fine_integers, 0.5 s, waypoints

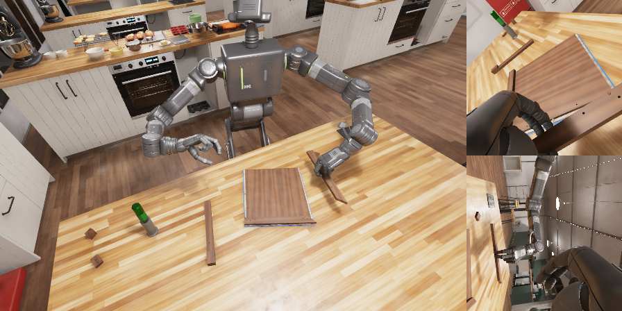R 506 -262 281, 53 66 -52, -51 75 43, 32, tips 15 23 124, 24 70 126, 6 70 125, -10 40 66, -21 39 60. L 529 190 107, 0 0 -100, -3 100 0, 24, tips 14 -26 124, 24 -65 126, 6 -65 125, -10 -43 56, -22 -42 51. Base. Camera 1110 -249 850, -72 7 -69, 17 98 -7
50573,-26223,28106,-4029,22043,8196,3221,1476,2321,12448,2356,7038,12583,634,7046,12543,-1024,4010,6577,-2127,3939,5973,52872,19008,10687,507,-31390,9,2386,1411,-2629,12431,2356,-6489,12577,583,-6541,12527,-1005,-4318,5587,-2164,-4188,5078,0,0,0

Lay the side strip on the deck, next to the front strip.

50573,-26303,28076,-4033,22038,8195,3190,1491,2368,12449,2354,7042,12581,632,7051,12539,-1026,4005,6574,-2071,3944,5915,54490,10664,11060,-2733,-31307,-38,901,1611,-4229,12031,2253,-5664,12359,634,-5784,12301,-1021,-4346,5572,-2126,-4188,5072,8,-17,-2
